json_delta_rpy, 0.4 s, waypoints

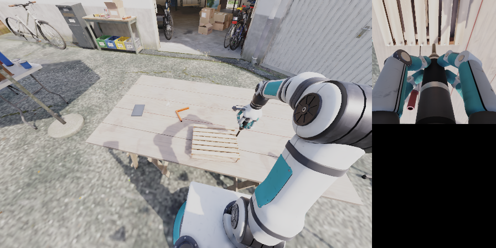R 562 -39 984, 0 3 -100, 68 -73 -2, 29, tips 0 -22 145, 22 -7 145, 13 18 145, -13 17 144, -21 -7 145. Base. Head 13 51. Camera 16 204 1577, 61 14 -78, 22 -97 0

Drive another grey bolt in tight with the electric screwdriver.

{"arm": {"position": {"x": 1.9, "y": -0.1, "z": -0.4}, "grip": 0.09, "thumb": {"thumb_x": 1.0, "thumb_y": 26.0, "thumb_z": -17.0}, "index": {"index_x": -37.9, "index_y": 14.1, "index_z": -32.0}, "middle": {"middle_x": -24.7, "middle_y": -32.5, "middle_z": -35.0}, "ring": {"ring_x": 24.4, "ring_y": -29.3, "ring_z": -30.0}, "little": {"little_x": 34.0, "little_y": 11.9, "little_z": -26.1}}}
